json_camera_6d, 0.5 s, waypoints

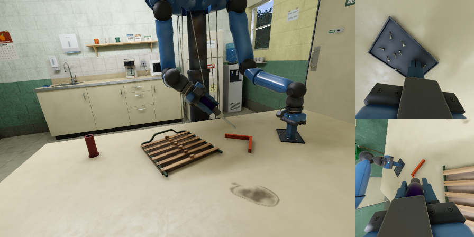R 156 -48 752, 80 60 2, -58 78 -24, 40. L 549 85 818, 11 94 33, 19 30 -93, 2. Base. Camera 412, -8 -94 -33
{"right": {"position": [0.156, -0.048, 0.752], "rotation": [0.160, -0.184, -0.970, -0.579, 0.778, -0.243], "gripper": 0.040}, "left": {"position": [0.549, 0.085, 0.818], "rotation": [0.975, -0.170, 0.143, 0.190, 0.304, -0.934], "gripper": 0.002}, "base": [0.000, 0.000, 0.000]}

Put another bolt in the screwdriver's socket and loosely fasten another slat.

{"right": {"position": [0.155, -0.049, 0.753], "rotation": [0.159, -0.185, -0.970, -0.578, 0.779, -0.243], "gripper": 0.030}, "left": {"position": [0.537, 0.066, 0.812], "rotation": [0.979, -0.144, 0.144, 0.182, 0.307, -0.934], "gripper": 0.000}, "base": [0.000, 0.000, 0.000]}
